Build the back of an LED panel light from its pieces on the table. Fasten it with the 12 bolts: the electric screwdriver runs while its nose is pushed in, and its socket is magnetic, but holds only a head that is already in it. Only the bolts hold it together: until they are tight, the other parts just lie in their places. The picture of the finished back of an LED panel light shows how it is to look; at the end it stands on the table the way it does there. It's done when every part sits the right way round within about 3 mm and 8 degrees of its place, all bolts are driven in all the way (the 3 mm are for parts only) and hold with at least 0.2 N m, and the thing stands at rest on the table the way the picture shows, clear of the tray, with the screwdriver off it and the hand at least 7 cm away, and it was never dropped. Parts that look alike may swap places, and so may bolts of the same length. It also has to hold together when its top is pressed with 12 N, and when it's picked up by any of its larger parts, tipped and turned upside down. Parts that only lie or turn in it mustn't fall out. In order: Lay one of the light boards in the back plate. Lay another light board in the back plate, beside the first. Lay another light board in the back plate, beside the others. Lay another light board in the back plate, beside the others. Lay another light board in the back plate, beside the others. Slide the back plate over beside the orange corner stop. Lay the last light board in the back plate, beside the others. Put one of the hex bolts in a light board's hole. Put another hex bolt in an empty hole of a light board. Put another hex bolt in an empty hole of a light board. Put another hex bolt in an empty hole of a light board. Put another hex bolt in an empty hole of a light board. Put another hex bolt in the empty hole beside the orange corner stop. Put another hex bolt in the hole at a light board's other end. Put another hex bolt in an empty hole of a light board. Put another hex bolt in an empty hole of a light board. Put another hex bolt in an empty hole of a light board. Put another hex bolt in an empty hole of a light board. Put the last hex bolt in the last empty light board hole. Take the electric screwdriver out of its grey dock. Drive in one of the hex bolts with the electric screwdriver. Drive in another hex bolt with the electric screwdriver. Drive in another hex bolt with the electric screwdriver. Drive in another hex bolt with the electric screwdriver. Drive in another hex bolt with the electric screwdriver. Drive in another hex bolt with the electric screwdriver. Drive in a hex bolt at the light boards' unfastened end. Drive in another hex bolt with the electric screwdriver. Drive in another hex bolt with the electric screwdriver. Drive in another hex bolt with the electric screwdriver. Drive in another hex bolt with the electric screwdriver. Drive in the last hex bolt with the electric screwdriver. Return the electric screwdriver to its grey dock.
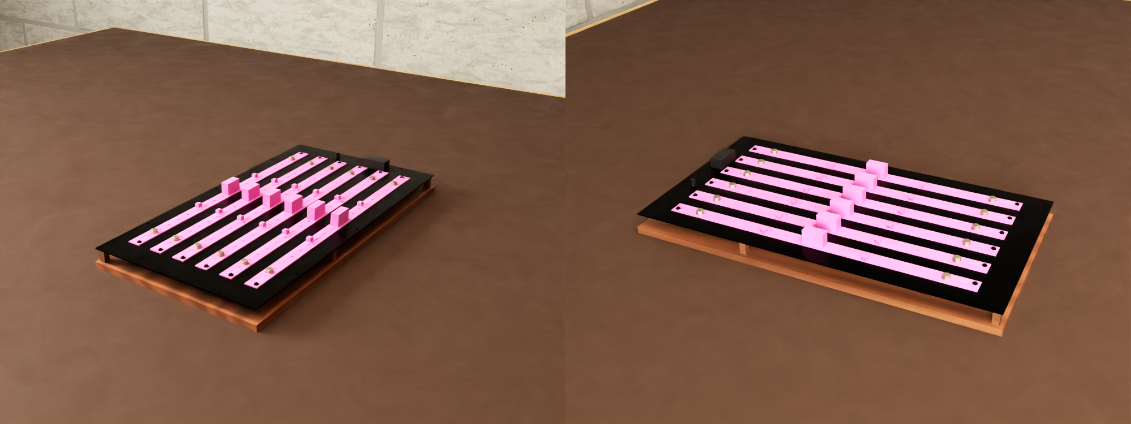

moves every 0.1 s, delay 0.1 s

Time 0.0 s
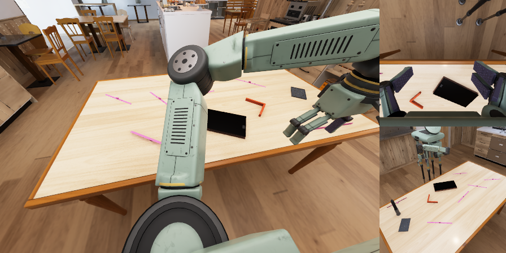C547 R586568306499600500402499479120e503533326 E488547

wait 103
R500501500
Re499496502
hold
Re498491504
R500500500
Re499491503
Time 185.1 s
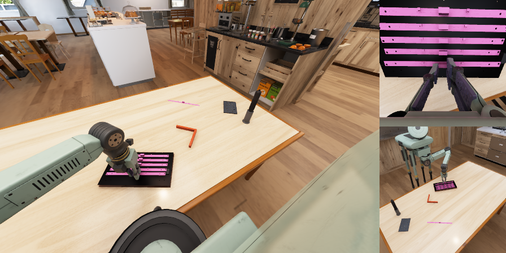C545 R440632310501600500600499500017e405556228 E470545

R500504500
hold
hold
R500500500
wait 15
R501501500
R502501499501500500500
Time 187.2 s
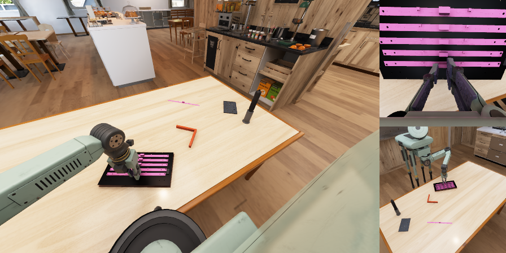C545 R439634310501600500600499500017e405557228 E470545

R501501500
R500502500
hold
R500502500
hold
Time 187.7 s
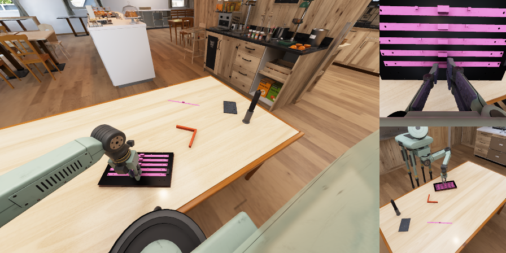C545 R440635310501600501600499500017e405557227 E470545

R500501500500500500515
R500501500500500500511
hold
hold
hold
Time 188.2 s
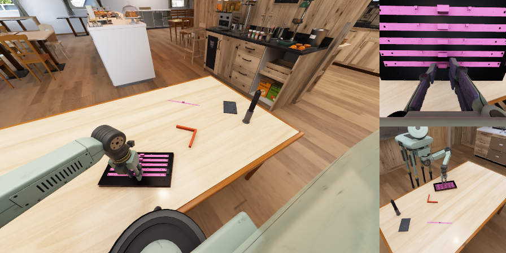C545 R440635310501600501600499500028e405558227 E470545

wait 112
R500499500
R500496500
R502492501500500500496
R505487502
R512484505
R520482511
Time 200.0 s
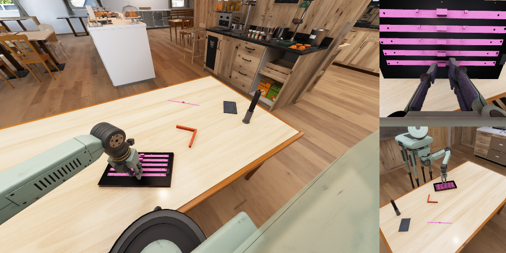C545 R442630310501600501600499500024e405555229 E470545

R527483515
R531483519
R533486521
R536491521499500500500
R537497520e503501546
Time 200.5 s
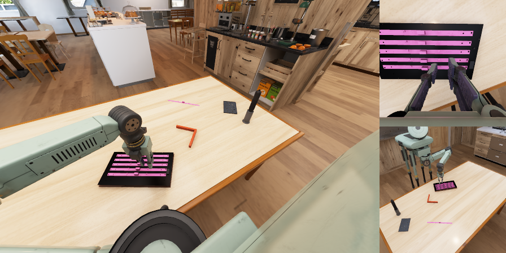C545 R457622320501600501600499500024e406548249 E470545

R535503519e501515546
R529505517500500500500e502515539
R520505511
R512504506
R505502502
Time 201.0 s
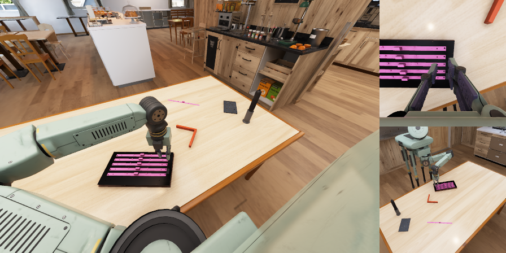C545 R472623328500600500600500500024e408552266 E470545

hold
R500500500
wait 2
B498501500
B488505500
B475510500
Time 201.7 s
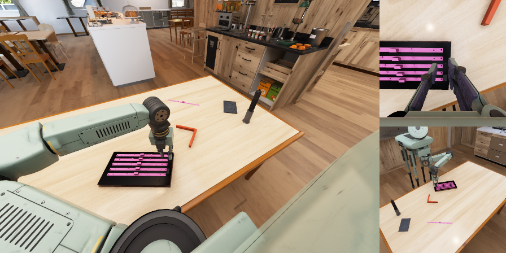C545 R473623328500600500600500500024e408552265 E470545

B467513500
B471511500
B484506500
hold
hold
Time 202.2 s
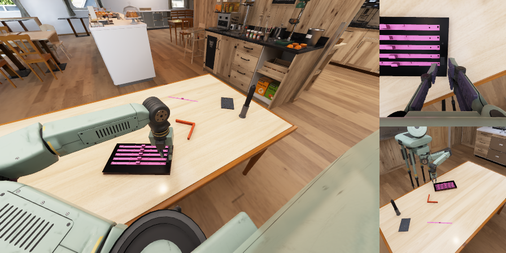C545 R474626330500600500600500499024e409555269 E470545

hold
hold
hold
hold
hold
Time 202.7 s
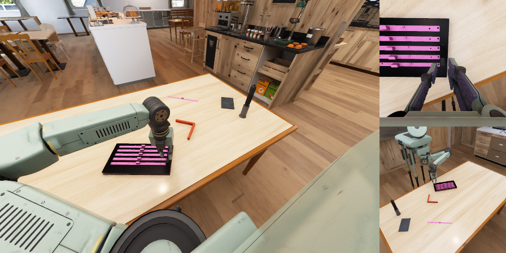C545 R474627330500600500600500499024e409555269 E470545

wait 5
R500502500
R499505500
R499508499
R499511499
R499512499
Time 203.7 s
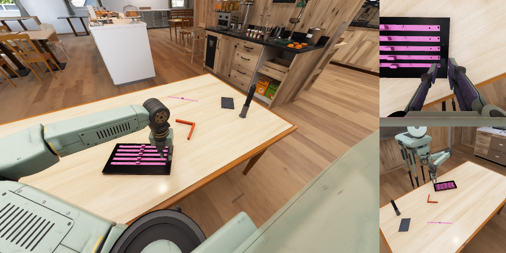C545 R474629330500600500600500499024e409557269 E470545

R499510499
R499506500
R499503500
R500501500
hold
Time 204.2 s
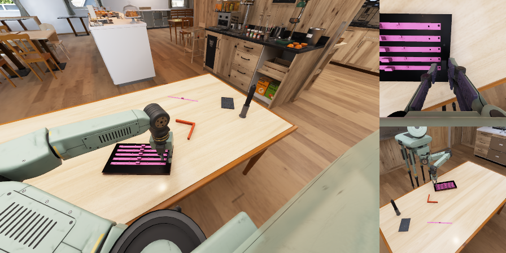C545 R473633330500600500600500499024e408558269 E470545

hold
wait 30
R500502500
R500504500
R500506500
R500507500
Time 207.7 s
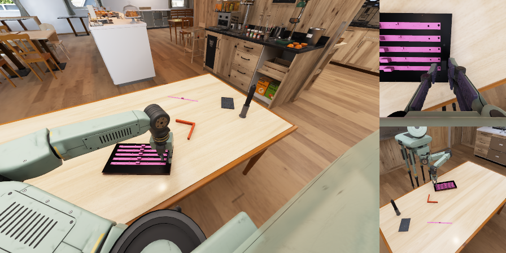C545 R473634330500600500600500499024e408559270 E470545

R501508500
R501508499
R501506499
R500503500
R500502500
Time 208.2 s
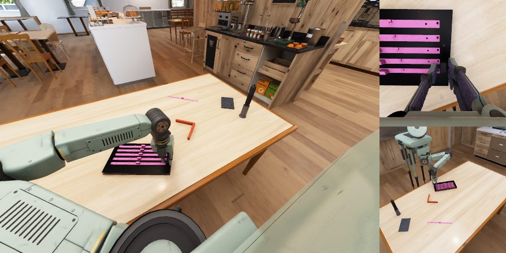C545 R474638330500600500600500499024e408560270 E470545

hold
R500500500
R500500500500500500476
hold
hold
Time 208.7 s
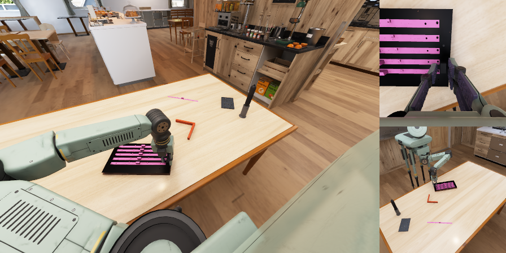C545 R474638330500600500600500499019e408560270 E470545

hold
hold
hold
hold
hold
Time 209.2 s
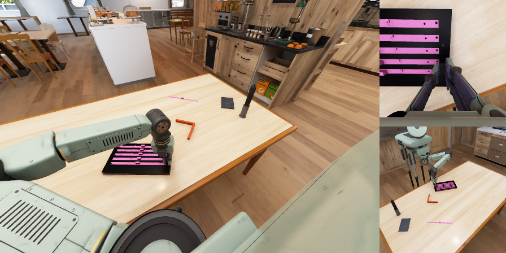C545 R474638330501600500600499499012e408560270 E470545

hold
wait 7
R499500501
R499500502500501500500
R499500505500503500500
R500500507500505501500
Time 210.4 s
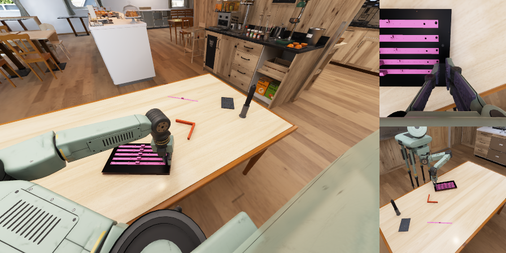C545 R474638331501600500600499498012e408560271 E470545

R501500509500507500500
R501500512500509500500
R500500514501510500500
R500499515501511500500
R499499516501511500500
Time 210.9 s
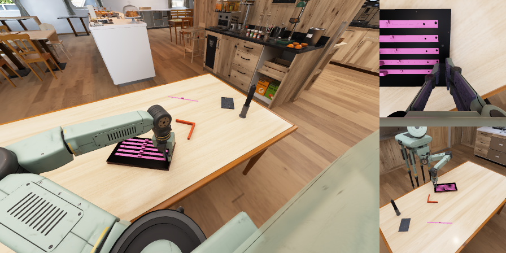C545 R474638337500600500598500483012e409562276 E470545

R498499517500511500500
R498499516500510500500
R497500515500509500500
R497500516501510500500
R498500516500510500500
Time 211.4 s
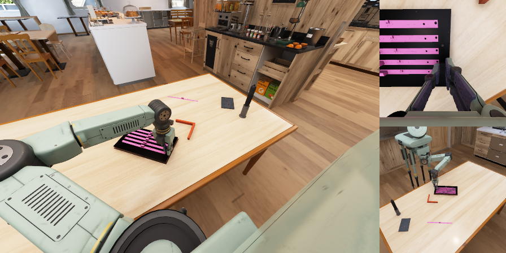C545 R472638345500600500594500465012e411563281 E470545

R498500516500510500500
R498500515500510500500
R497500515501509500500
R497500515501509500500
R495500515501509500500
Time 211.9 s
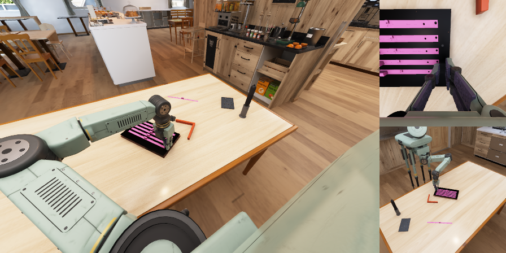C545 R471638354500600499587499450012e413565286 E470545

R494501515500509500500
R495500514500508500500
R496500513501508500500
R497500511501507500500
R498500511500506500500
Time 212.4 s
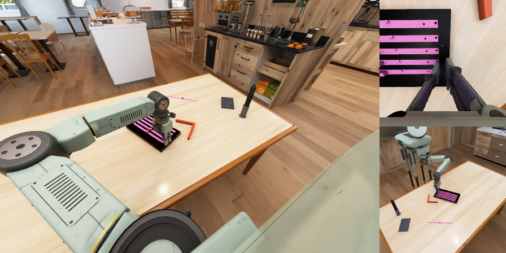C545 R468638361501600500579499439012e414567289 E470545

R499500509500506500500
R499500507
R499500504501503500514
R499500502501502500510
hold
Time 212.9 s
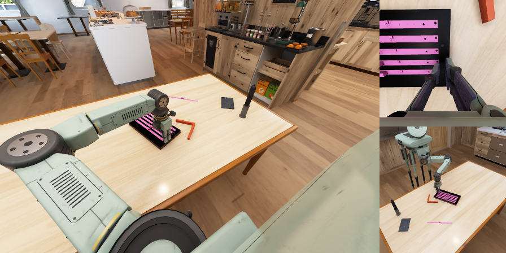C545 R468638364500600500576499435018e415567291 E470545

hold
hold
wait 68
R500499500
R500497500
R498492501500500500508
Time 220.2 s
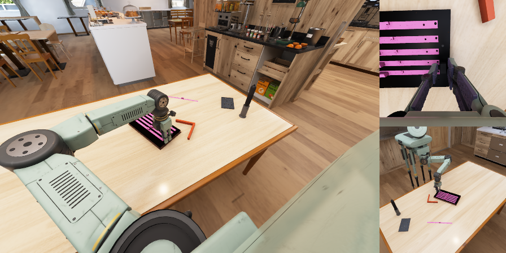C545 R468638364501600500575500434022e415567291 E470545

R493487504500499500500
R486483508500496500500
R477480512500494500500
R470479515500493500500
R466480518500492500500
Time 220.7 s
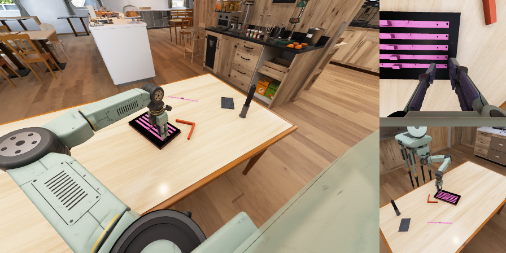C545 R460629368501600500579500439030e415563289 E470545

R463483520500491500500
R460487521500491501500
R458491521500491501500
R460496521500490500500
R460500522500490500500
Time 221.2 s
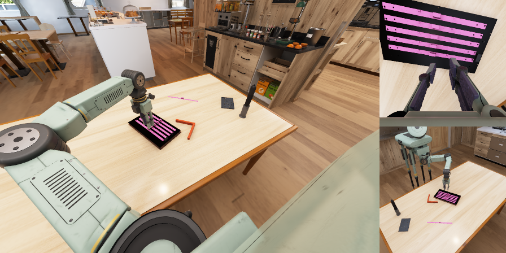C545 R439622378501600500588499453030e417562292 E470545

R461504522500490501500
R463508521501491501500
R466510519501492501500
R471510517501493501500
R480508513501495501500
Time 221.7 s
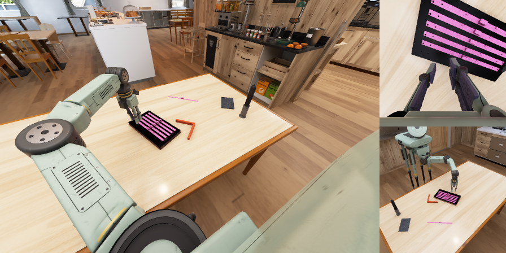C545 R419625389502600499595498469030e422567300 E470545

R487505508500497501500
hold
R499500501
R500500500501500501500
R500500500
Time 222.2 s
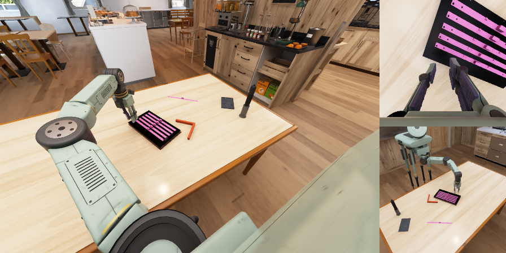C545 R415626392501600499596499473030e423568303 E470545

hold
hold
hold
B501498500
B502494500
B503489500
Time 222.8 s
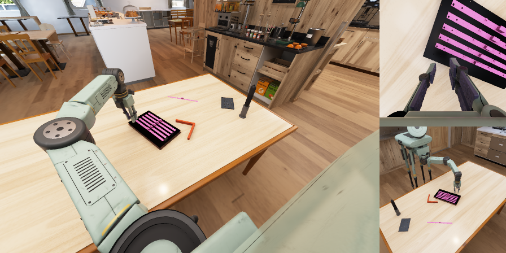C545 R415626393500600500596500473030e424568303 E470545

B505485500
B506481499
B507478499
B508474500
B509471500
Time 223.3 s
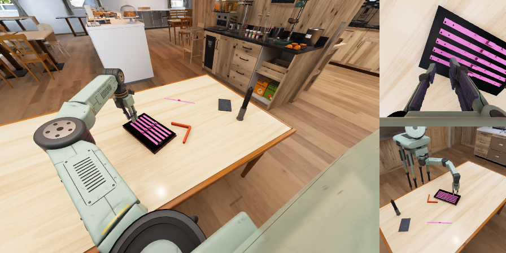C545 R416626394500600500596500472030e423567303 E470545

B510467499
B511465499
B512462499
B513460499
B514458499
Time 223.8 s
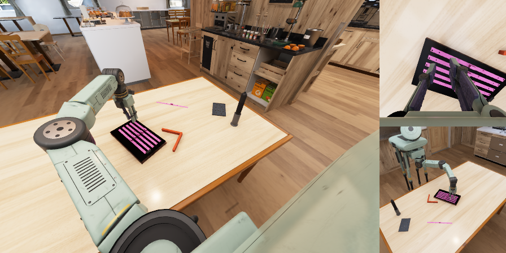C545 R417620395500600500596500472030e424562306 E470545

B514457500
B514456500
B514455499
B514455499
B513457499
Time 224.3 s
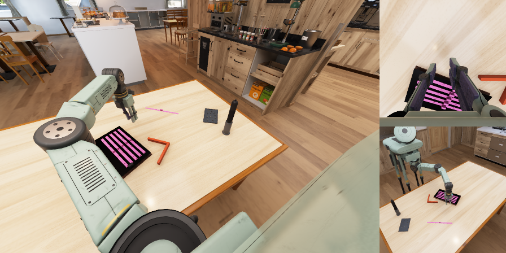C545 R417622395500600500596500472030e424563306 E470545

B513457499
B513458499
B513460499
B512462499
B511464500
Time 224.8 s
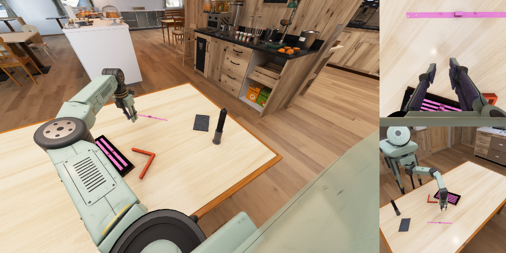C545 R419627394500600500596500473030e428568305 E470545

B510467500
B510470499
B509474499
B508477500
B506481500
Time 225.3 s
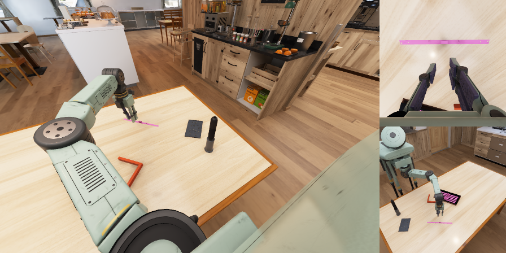C545 R416624391500600500596500473030e424565301 E470545

B504485500
B503490500
B502494500
hold
hold
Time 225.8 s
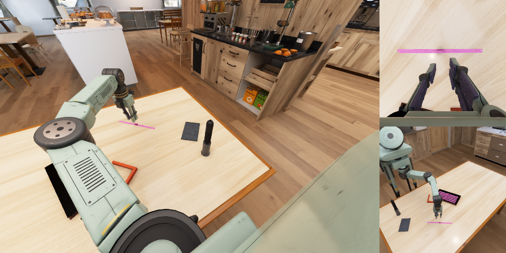C545 R411624393500600500596500471030e418566303 E470545

hold
hold
hold
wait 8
R499502500
R498505499
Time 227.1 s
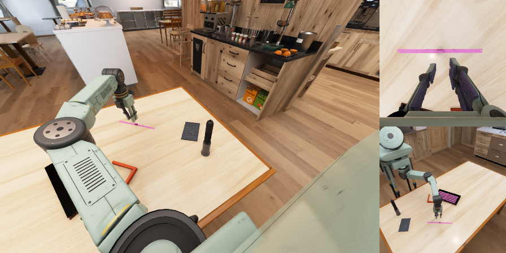C545 R411625393500600500596500471030e418566303 E470545

R497509498
R496512497500499500500
R496513497
R496511498500499500500
R498507499
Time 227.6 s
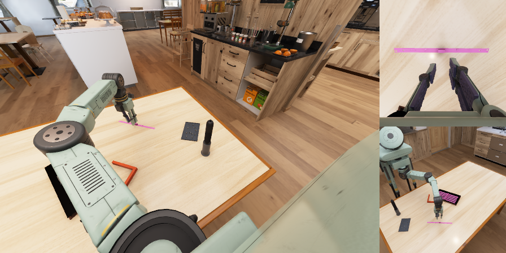C545 R409630392500600500596500472030e417568302 E470545

hold
hold
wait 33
E505500
E524500
E555500
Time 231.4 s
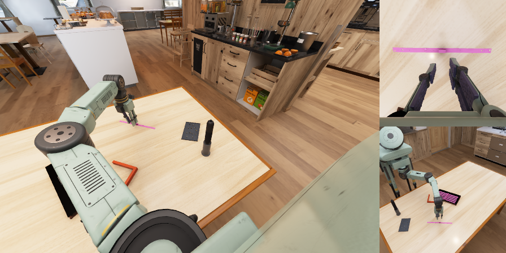C545 R410631392500600500596500472030e417569302 E472545

E583500
E595500
E585500
E557500
hold
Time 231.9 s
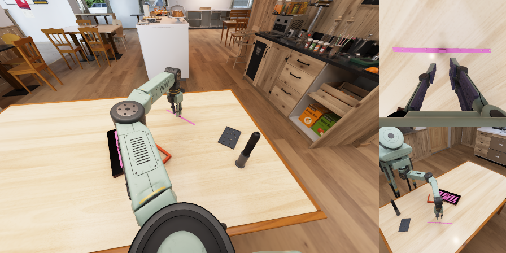C545 R478629410500600500580500440030e452567324 E496545

hold
hold
hold
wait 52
R500501501500500500503
R502503503
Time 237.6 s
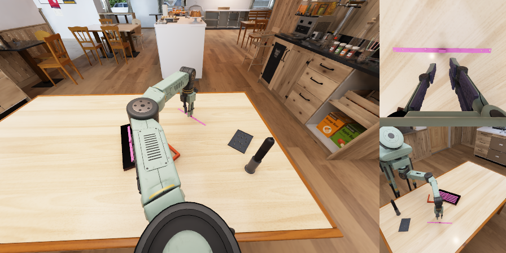C545 R499626410500600500573500432032e465564327 E498545

R504506504500500500496
R507510507
R508513509
R507515508
R503515506
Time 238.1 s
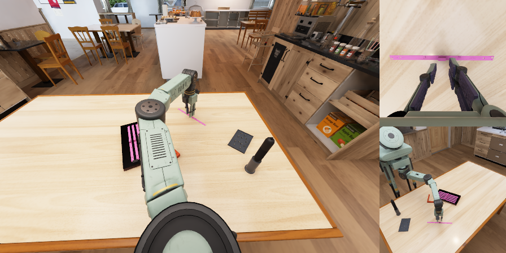C545 R502631413501600500573499432028e470567329 E498545

R502511504
R501507502
hold
hold
hold
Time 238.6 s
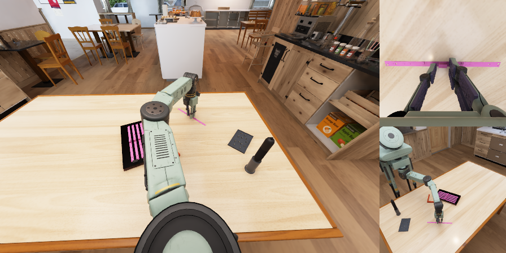C545 R503635415500600500573500432028e472569330 E498545

R500500500500500500485
hold
R500500500
hold
hold
hold
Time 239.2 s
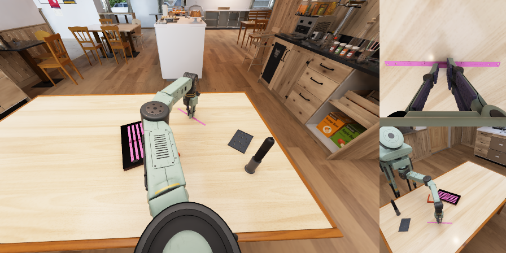C545 R503635415500600500573500432017e472569330 E498545

R500500500500500500494
hold
hold
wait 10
R500498500
R500492500
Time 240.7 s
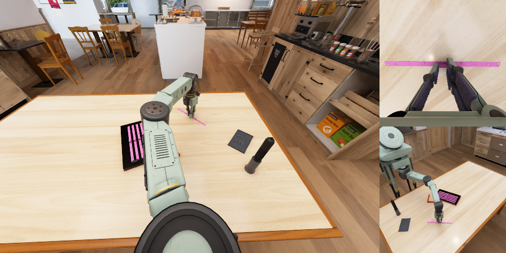C545 R503635415500600500573500432017e472569330 E498545

R499485499
R496478497500501500500
R490477493
R479480485500503500500
R469485478500504500500
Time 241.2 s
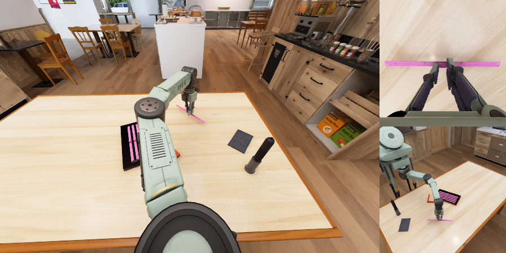C545 R498625411500600500571500430017e466563327 E498545

R462490474499505499500
R458493471499505499500
R457497471499505500500
R458498472499505500500
R457498471499506500500
